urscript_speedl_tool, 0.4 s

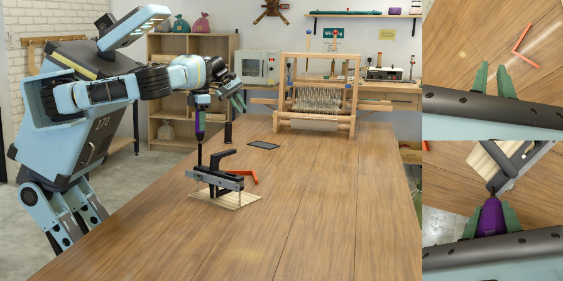R -35 376 1702, 1 100 0, 27 0 -96, 34. L 130 358 1979, 55 82 -14, -81 49 -31, 17. Base. Camera 637, 0 24 97, 100 -1 0

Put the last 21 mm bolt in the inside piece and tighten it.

speedl(in_tool([0.001, 0.001, 0.003, 0.00, 0.00, 0.00]), a=5) # right
rq_move(255) # right
speedl(in_tool([0.000, 0.000, 0.000, 0.00, 0.00, 0.00]), a=5) # left
rq_move(215) # left
set_base([0.000, 0.000, 0.000])
